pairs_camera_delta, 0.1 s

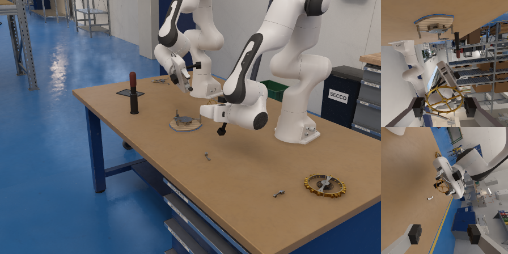R -7 -199 1616, 51 65 -56, -15 -58 -80, 68. L 97 -86 1519, -56 -23 80, -83 8 -55, 58. Camera 713, 2 -92 -40

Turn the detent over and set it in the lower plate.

R: position x=+17 y=+18 z=-14 rotation rx=-1.4 ry=+0.7 rz=-1.7 grip=+12 | L: position x=-33 y=-33 z=+27 rotation rx=+10.2 ry=-5.0 rz=+11.7 grip=-8
